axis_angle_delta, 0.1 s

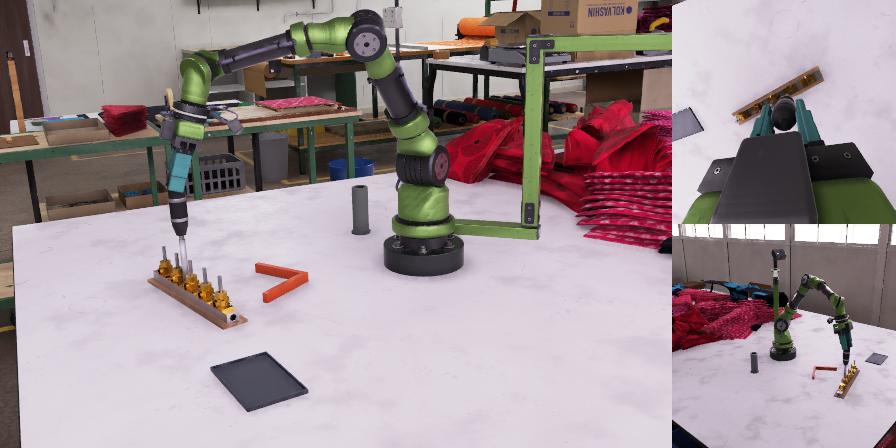R 291 -405 226, 20 -23 -95, -76 -65 0, 33. Camera 1451 399 540, -89 -36 -29, -37 93 -4

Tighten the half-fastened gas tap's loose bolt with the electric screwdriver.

position: 0.0 0.0 -0.6; rotation: -0.01 0.81 -0.59 0.3; gripper: 0.0
